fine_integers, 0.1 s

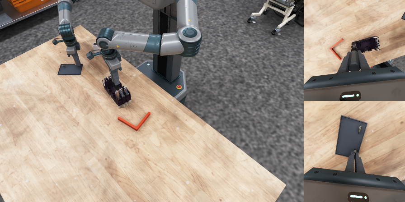R 604 -144 28, 0 0 -100, -61 -79 0, 5. L 610 295 223, -2 1 -100, -26 -97 0, 29. Base. Camera 1005 968 1083, -41 -42 -81, -72 70 0
60364,-14433,2762,29732,-10092,-16,488,60959,29483,22320,-31114,4105,249,2886,0,0,0

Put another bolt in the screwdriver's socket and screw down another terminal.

60216,-13473,6972,30095,-9477,93,0,60968,29459,22320,-31130,4108,202,17,-2,15,1
